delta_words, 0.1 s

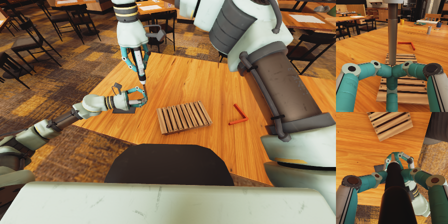R -105 249 382, 1 100 0, -63 1 -77, 22, tips 0 -17 146, 20 13 146, -14 8 146. L -100 404 379, 95 10 29, 30 -50 -81, 0, tips 0 7 132, 6 -4 132, -7 -4 133. Base. Camera 608, 0 81 58, 100 0 0

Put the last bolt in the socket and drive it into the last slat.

R up 1 close 15t502517492i473483482m523492486 L up 2 near 1t500497498i496503496m505503496 B500500500
